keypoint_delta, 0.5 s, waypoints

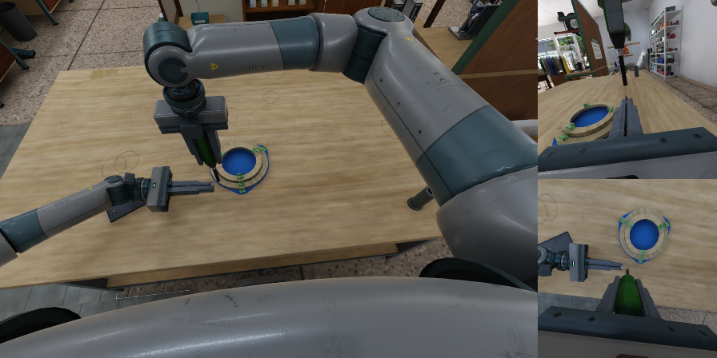R -145 463 329, 1 100 -1, 100 0 9, 34. L -176 614 329, 99 12 11, 11 0 -99, 2. Camera 700, 0 86 50, 100 0 0

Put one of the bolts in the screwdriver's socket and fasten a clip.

R491507501510499501489500501 L500500500500499504501499495
